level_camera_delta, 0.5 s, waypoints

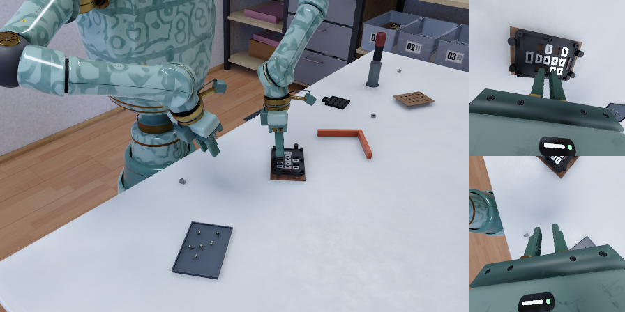R -57 545 850, 28 91 32, 75 0 -67, 22. L 122 639 988, 9 98 -15, -13 -14 -98, 11. Base. Camera 1446, 0 55 83, 100 0 0

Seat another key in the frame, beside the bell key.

L501498499504554501496 B500500500
